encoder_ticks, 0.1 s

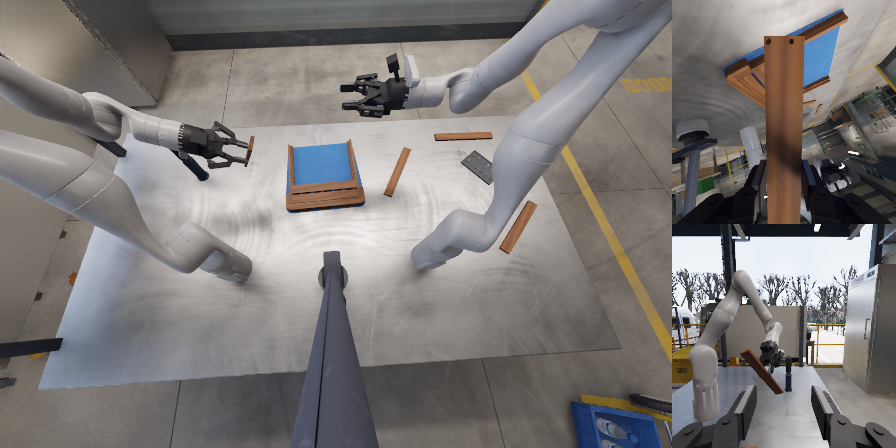R joints -21 33 -18 120 -81 84 151, 423 -69 370, 0 100 0, 100 0 0, 57. L joints -49 30 -21 120 -43 77 -9, 354 255 255, -3 -90 -44, 91 -20 36, 34. Camera -104 -3 800, 36 -2 -93, -6 -100 0
1811,2419,1842,3418,1132,3007,3764,57,1488,2386,1814,3411,1559,2924,1944,34

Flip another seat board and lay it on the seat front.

1811,2420,1842,3418,1132,3008,3764,57,1542,2408,1788,3430,1469,2910,1894,23
